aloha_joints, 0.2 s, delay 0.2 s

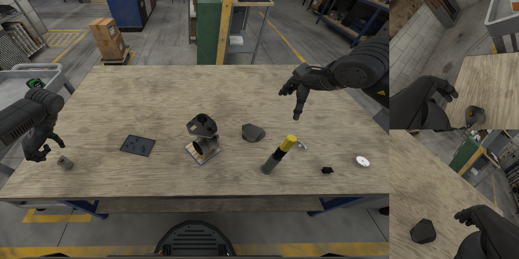R joints 74 69 -59 116 -115 79 -135, 469 -312 1060, 0 0 -100, 100 0 0, 96, tips 15 -12 123, 21 106 124, 4 106 125, -13 107 122, -28 104 102. L joints 58 63 -63 76 55 -114 144, 394 553 884, 0 0 -100, 73 -68 0, 54, tips 15 -12 125, 24 -81 126, 6 -81 125, -10 -40 66, -21 -39 59. Torso joints 323. Base. Head 0 50. Camera 78 1 1408, 63 0 -78, 0 -100 0
[1.006, 1.092, -1.091, 1.322, 0.969, -1.995, 2.511, 0.56, 0.015, -0.012, 0.125, 0.024, -0.081, 0.126, 0.006, -0.081, 0.125, -0.010, -0.040, 0.066, -0.021, -0.039, 0.059, 1.284, 1.202, -1.028, 2.030, -2.011, 1.384, -2.363, 1.00, 0.015, -0.012, 0.123, 0.021, 0.106, 0.124, 0.004, 0.106, 0.125, -0.013, 0.107, 0.122, -0.028, 0.104, 0.102, 0.323, 0.000, 0.000, 0.000, 0.000, 0.871]

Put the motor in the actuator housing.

[0.948, 1.051, -1.120, 1.199, 0.981, -1.895, 2.554, 0.56, 0.015, -0.012, 0.125, 0.024, -0.081, 0.126, 0.006, -0.081, 0.125, -0.010, -0.040, 0.066, -0.021, -0.039, 0.059, 1.277, 1.204, -1.031, 2.031, -2.016, 1.377, -2.359, 1.00, 0.015, -0.012, 0.123, 0.021, 0.106, 0.124, 0.004, 0.106, 0.125, -0.013, 0.107, 0.122, -0.028, 0.104, 0.102, 0.325, 0.000, 0.000, 0.000, -0.001, 0.871]
